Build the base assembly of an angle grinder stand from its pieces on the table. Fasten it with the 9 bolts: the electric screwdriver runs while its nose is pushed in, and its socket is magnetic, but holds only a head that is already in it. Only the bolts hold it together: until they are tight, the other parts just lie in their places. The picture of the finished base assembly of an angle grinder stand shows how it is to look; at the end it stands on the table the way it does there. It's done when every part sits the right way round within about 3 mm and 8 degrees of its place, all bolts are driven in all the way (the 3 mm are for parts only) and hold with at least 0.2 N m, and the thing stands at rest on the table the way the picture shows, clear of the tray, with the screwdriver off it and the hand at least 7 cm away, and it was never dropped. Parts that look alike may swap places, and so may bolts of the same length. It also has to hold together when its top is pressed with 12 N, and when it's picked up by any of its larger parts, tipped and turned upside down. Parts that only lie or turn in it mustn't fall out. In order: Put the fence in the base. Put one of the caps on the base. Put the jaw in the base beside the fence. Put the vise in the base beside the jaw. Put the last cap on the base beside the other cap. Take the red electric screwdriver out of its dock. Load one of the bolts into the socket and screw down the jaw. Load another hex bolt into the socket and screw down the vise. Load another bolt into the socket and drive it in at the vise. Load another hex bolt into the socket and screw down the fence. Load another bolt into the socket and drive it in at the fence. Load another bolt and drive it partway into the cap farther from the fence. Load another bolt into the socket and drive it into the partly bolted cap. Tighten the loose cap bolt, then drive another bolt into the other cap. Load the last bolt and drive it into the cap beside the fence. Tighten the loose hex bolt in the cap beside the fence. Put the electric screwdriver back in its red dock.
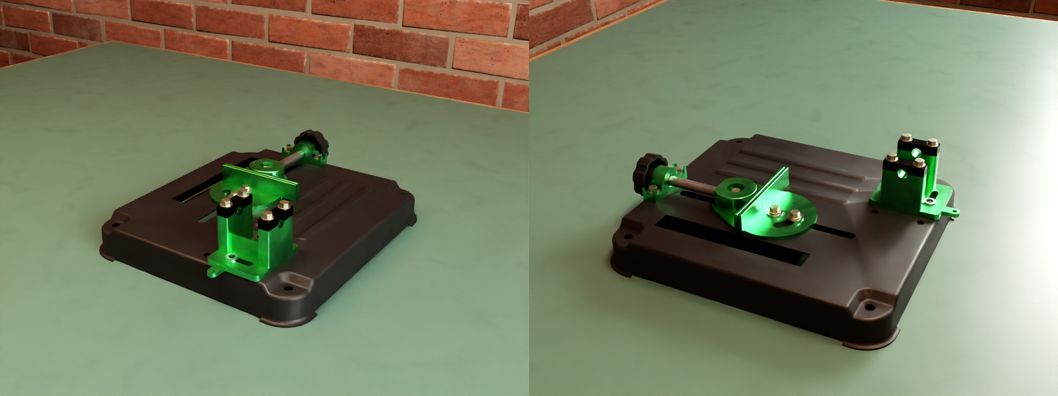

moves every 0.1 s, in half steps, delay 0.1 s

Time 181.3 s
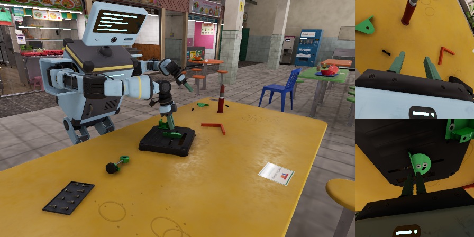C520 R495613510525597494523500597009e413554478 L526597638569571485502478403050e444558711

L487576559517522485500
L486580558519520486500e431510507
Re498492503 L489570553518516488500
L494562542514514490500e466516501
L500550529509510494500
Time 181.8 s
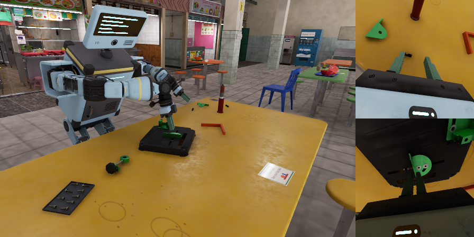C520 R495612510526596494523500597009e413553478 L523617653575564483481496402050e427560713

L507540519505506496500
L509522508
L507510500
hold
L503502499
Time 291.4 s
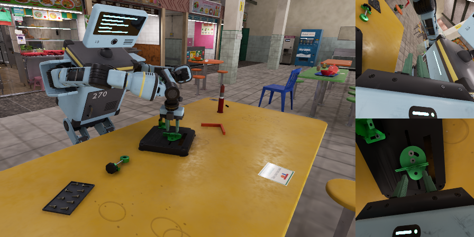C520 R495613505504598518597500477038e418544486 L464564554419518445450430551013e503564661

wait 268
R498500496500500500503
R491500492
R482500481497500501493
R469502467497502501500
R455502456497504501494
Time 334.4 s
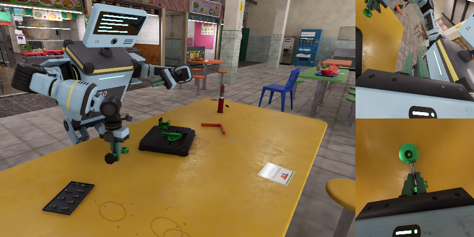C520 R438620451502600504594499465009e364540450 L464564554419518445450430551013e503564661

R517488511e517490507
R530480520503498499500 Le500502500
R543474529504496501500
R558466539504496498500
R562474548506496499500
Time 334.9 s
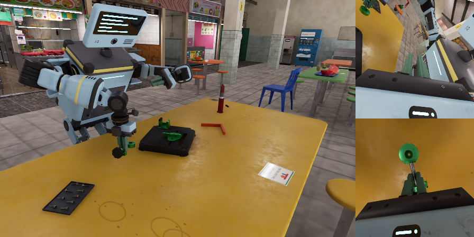C520 R448614457502600506595500467009e373537453 L463564554419518445450430551013e503564661

R569472551504494498500
R574480554504494498500
R576486555507496497500
R576492555507496497500
R577500554505494496500
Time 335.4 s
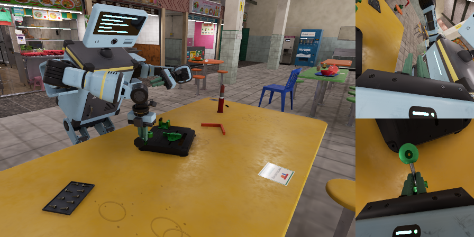C520 R468609472504599512596500472009e391538461 L464564554419518445450430551013e503564661

R576504553505494496500
R572512550504496498500
R566522546504496498500e562524551
R557528540504496498500 Le500500500
R545530530504498498500e541528539
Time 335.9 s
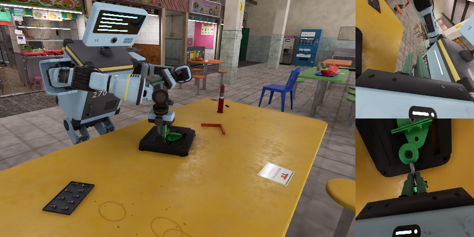C520 R488613485505599516597499476009e409546474 L464564554419518445450430551013e502563661

R526534519503498499500
R519516508
R507518504
R502510501
R500506500
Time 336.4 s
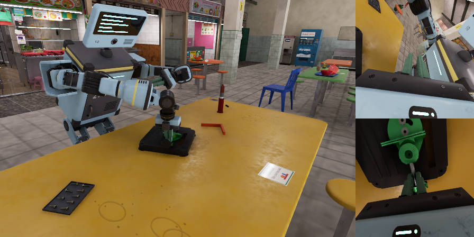C520 R492619488505598518597499477009e413550479 L464564554419518445450430551013e503564661

hold
R500502500
hold
hold
R500500500
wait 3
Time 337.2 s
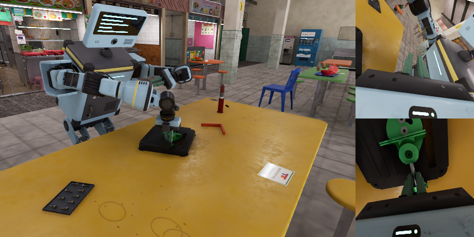C520 R492620488505598517597499477009e413551479 L464564554419518445450430551013e503564661

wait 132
R501502503
R501504506
R502508508497500501500
R502510508
R503510507
R502508504
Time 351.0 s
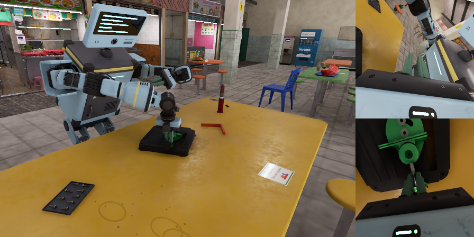C520 R492623490505599516597499477009e414552480 L464564554419518445450430551013e503564661

R499506502
R500504500
hold
R500502500
hold
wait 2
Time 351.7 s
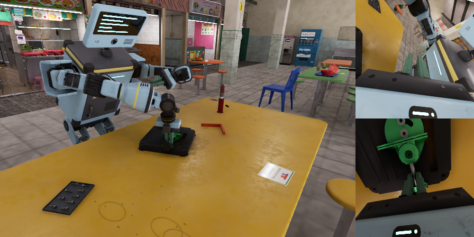C520 R492623491505599516597499477009e414552480 L464564554419518445450430551013e503564661

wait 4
R500504500499500502514
R500504500499500502506
R500502500
hold
hold
R500496500
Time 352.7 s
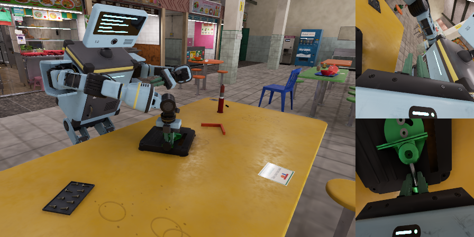C520 R492624491504599516597499477015e415552480 L464564554419518445450430551013e503564661

R500492500
R499484497
R499476497
R499468497
R499466497
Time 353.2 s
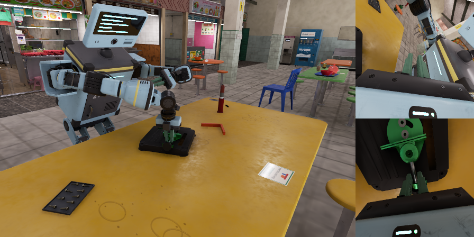C520 R492619490504599516597499477015e414549480 L464564554419518445450430551013e503564661

R499472497
R499482497
hold
hold
hold
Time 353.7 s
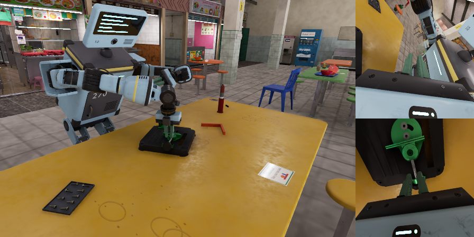C520 R492614489504599516597499477015e414547479 L464564554419518445450430551013e503564661

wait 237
R500494500 L500494500
R500488500 L500488500
R500480500 L502480501
R500474500 L502472501
R500470500 L499470502
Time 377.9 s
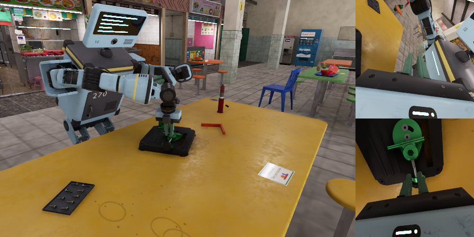C520 R492610489504599516597499477015e413545479 L464560554419518445450430551013e503562660

R498470499 L499470502
R498474499 L500476500
R500482500 L499484497
R500490500 L499492497
L500496500
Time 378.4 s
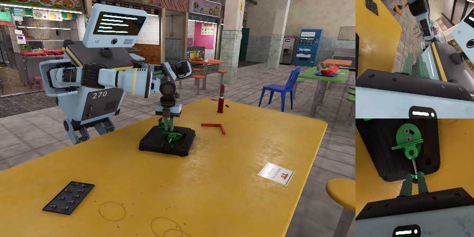C520 R492604489504599516597499477015e413542479 L463554554419518445450430551013e503561660

hold
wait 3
B501501500
B503505500
B506511500
R503502502 B509516500
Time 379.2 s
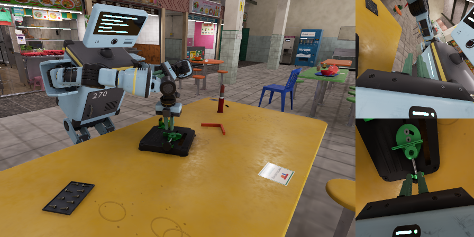C520 R492604489505599516597499477015e414542479 L464554554419518445450430551013e504561660

B512521500
B515525500
B517528500
B518531499
B519533499
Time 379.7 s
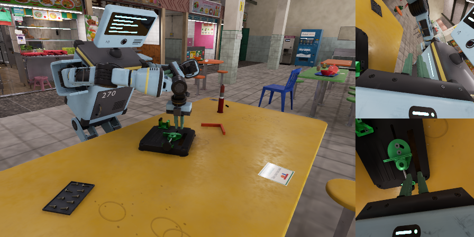C520 R506604495504599516597499477015e427542485 L477554560419518445450430551013e517561665

B521535500
B521536500
B521536500
B521535500
B520534500
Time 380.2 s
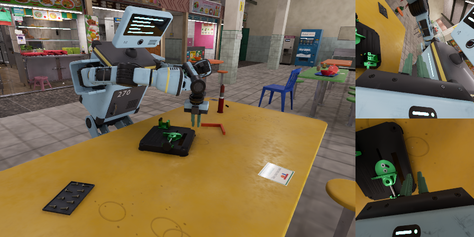C520 R529604504504599516597499477015e452542494 L500554569418518445450430551013e542561675

B518531499
B516528499
B514524500
B512520500
B509516500
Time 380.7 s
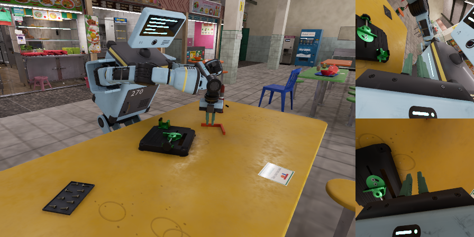C520 R546604510504599516597500477015e467542501 L517554575418518445450430551013e558561681

B507511500
B504506500
hold
hold
hold
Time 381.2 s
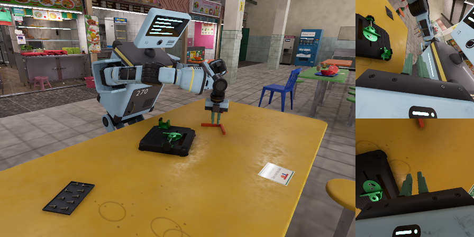C520 R550605512504599516597500477015e471542502 L522554577418518445450430551013e562561682

hold
hold
hold
hold
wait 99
L501500503498500499504
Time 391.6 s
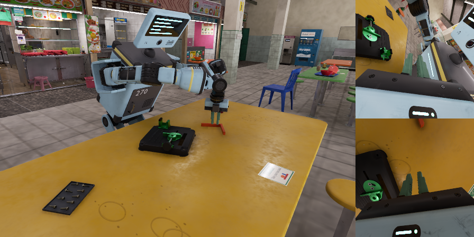C520 R550604512504599516597499477015e471542502 L522554577418518445450430551013e562561682

L499500512494502494500
L502502526488504485500
L506502542479508474500
L511506560469514463506
L516512578460520452500
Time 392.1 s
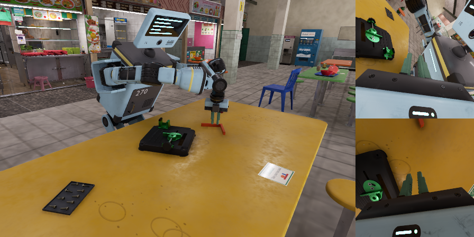C520 R550604512504599516597499477015e471542502 L523554584419523446443445562022e559560690

L520516590454524446505
L526516591451528444500
L530518589451532444506
L533520587452536442500
L536522586454538443505
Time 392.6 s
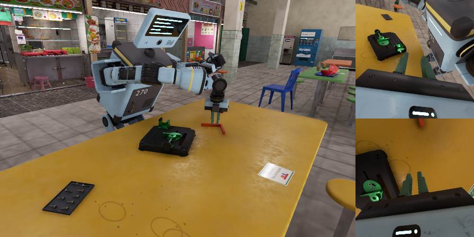C520 R550604512504599516597499477015e471542502 L529559608424542451450509586034e547556707

L540524584456542444500
L541528583454544446506
L543532579456548447500
L545534580461550447504
L549538578462552448500e471494522
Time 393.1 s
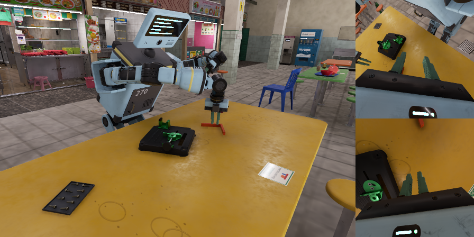C520 R550604512504599516597499477015e471542502 L539565629432560458498557582045e538551716

L554540574463556451500
L558540572466558453500
L562542570469560453500
L564546566469562456500
L564548562471564457504
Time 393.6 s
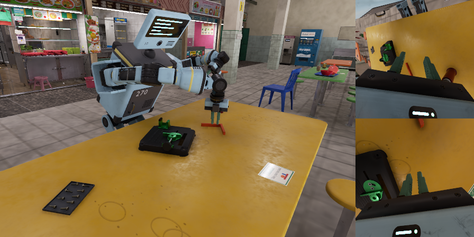C520 R550604512504599516597499477015e471543502 L554576649444576467563565543049e531549721

L568552557474564459500
L571556556478564461500
L574558554479566462497
L576556553483566465500
L577558551485566468500
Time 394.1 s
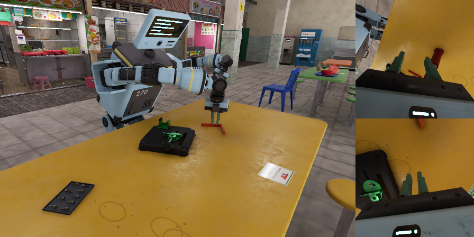C520 R550604512504599516597499477015e471543502 L572590666458588477590538480050e532550721

L576560548487566470500
L577562546488566471500
L575562543492566473500
L575562535495564475500
L572560529496558478500
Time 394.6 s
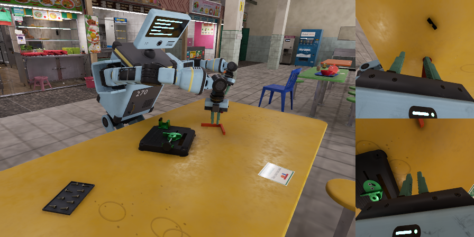C520 R550604512504599516597499477015e471543502 L593606679472595488566510425050e537553717

L564556523496548481500
L548550518497538486500e520508480
L529542510499524490500
L517532504500512493500
L507522500
